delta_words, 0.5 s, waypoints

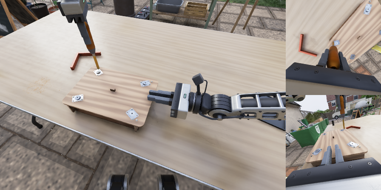R 31 349 271, -95 12 30, 30 0 95, 12. L -194 232 438, 1 100 0, 18 0 -98, 30. Base. Head 0 52. Camera 441, 0 79 62, 100 0 0

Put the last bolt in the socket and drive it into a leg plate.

R right 0 tipaway 0 L right 1 down 9 tipaway 0 close 30 B500500500 E499500
